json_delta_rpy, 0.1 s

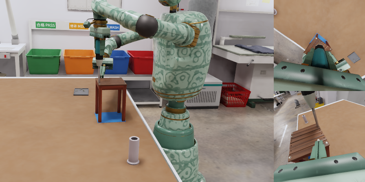R 467 90 214, 15 86 -49, 98 -18 0, 2. L 488 191 354, 0 0 -100, 46 -89 0, 34. Base. Camera 620 1620 588, -21 -94 -28, -98 21 5

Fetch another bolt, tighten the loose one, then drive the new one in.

{"right": {"grip": 0.00}, "left": {"position": {"x": 0.9, "y": 0.2, "z": -1.0}, "grip": 0.00}}
